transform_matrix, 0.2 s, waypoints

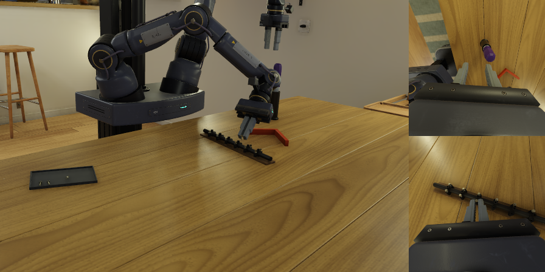R 559 -43 42, 19 -74 -65, -97 -26 2, 6. L 372 339 283, -1 -1 -100, 98 -18 -1, 38. Base. Camera 1264 -976 397, -65 70 -30, 72 69 5
right matrix: 0.179 -0.966 0.186 0.559 -0.621 -0.257 -0.741 -0.043 0.764 0.017 -0.646 0.042; gripper: 0.006
left matrix: 0.179 0.984 -0.009 0.372 0.984 -0.179 -0.009 0.339 -0.011 -0.007 -1.000 0.283; gripper: 0.038
base: 0.000 0.000 0.000

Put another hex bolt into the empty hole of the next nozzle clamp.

right matrix: 0.178 -0.966 0.185 0.561 -0.621 -0.257 -0.741 -0.048 0.763 0.017 -0.646 0.040; gripper: 0.000
left matrix: 0.179 0.984 -0.009 0.372 0.984 -0.179 -0.008 0.339 -0.010 -0.008 -1.000 0.283
